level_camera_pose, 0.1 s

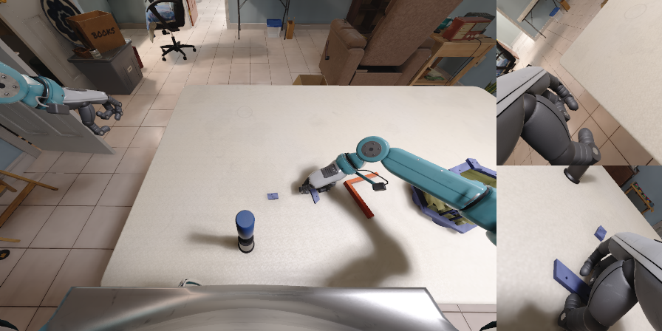R 224 524 253, 0 100 0, -99 0 -13, 18, tips 17 24 107, 17 70 108, 6 43 74. L -394 333 374, 0 100 0, -19 0 -98, 19, tips 17 -24 106, 17 -71 108, 6 -44 74. Base. Head 0 55. Camera 523, 0 82 57, 100 0 0
R556631313500600500401500487018t500500500i500500500m500500500 L401583343500600500481500402019t500500500i500500500m500500500 B500500500 E500500

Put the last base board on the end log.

R556632313500600500401500487018i499500500 L401583343500600500481500402018
